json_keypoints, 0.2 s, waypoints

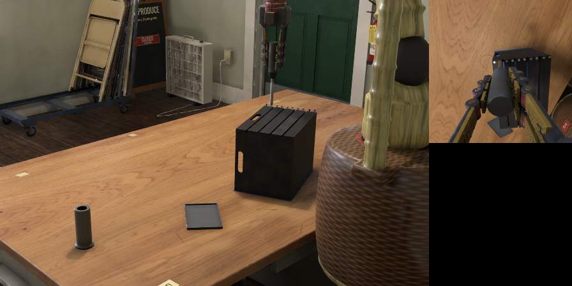R 616 -229 350, -1 0 -100, -94 -34 1, 30. Base. Camera -644 1264 778, 67 -66 -34, -70 -72 1
{"arm": {"points": [616.5, -228.8, 470.3, 639.2, -220.4, 350.1, 592.2, -237.6, 350.5]}, "base": [0.0, 0.0, 0.000]}

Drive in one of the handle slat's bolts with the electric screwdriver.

{"arm": {"points": [615.5, -228.2, 467.0, 631.7, -222.6, 347.0, 598.6, -234.7, 347.1]}}
